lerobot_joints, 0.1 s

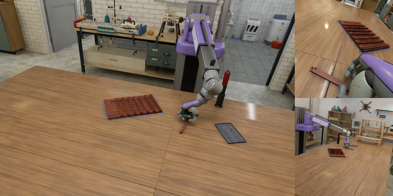R joints -13 74 190 -35 -74 132, 744 46 13, 36 6 -93, -19 -97 -14, 5, tips 17 30 104, 18 65 105, 6 36 87, -8 32 78, -18 32 70. Torso joints 655. Base. Camera 1623 38 663, -83 -20 -52, -27 96 5
{"j1.pos": -12.9, "j2.pos": 74.1, "j3.pos": 190.0, "j4.pos": -35.5, "j5.pos": -74.1, "j6.pos": 132.3, "grip.pos": 6, "thumb_x.pos": 17.2, "thumb_y.pos": 30.4, "thumb_z.pos": 104.2, "index_x.pos": 17.8, "index_y.pos": 65.4, "index_z.pos": 105.3, "middle_x.pos": 6.2, "middle_y.pos": 36.2, "middle_z.pos": 86.5, "ring_x.pos": -8.5, "ring_y.pos": 31.6, "ring_z.pos": 78.3, "little_x.pos": -17.9, "little_y.pos": 32.2, "little_z.pos": 70.2, "t1.pos": 655.0, "forward.pos": 0.0, "left.pos": 0.0, "turn_left.pos": 0.0}

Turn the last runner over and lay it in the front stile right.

{"j1.pos": -13.1, "j2.pos": 73.1, "j3.pos": 196.5, "j4.pos": -35.6, "j5.pos": -73.6, "j6.pos": 133.4, "grip.pos": 6, "thumb_x.pos": 17.1, "thumb_y.pos": 30.2, "thumb_z.pos": 104.2, "index_x.pos": 17.2, "index_y.pos": 65.2, "index_z.pos": 105.2, "middle_x.pos": 6.1, "middle_y.pos": 36.7, "middle_z.pos": 86.4, "ring_x.pos": -8.5, "ring_y.pos": 31.5, "ring_z.pos": 77.9, "little_x.pos": -17.7, "little_y.pos": 32.3, "little_z.pos": 70.4, "t1.pos": 655.0, "forward.pos": -0.1, "left.pos": 0.2, "turn_left.pos": 0.0}
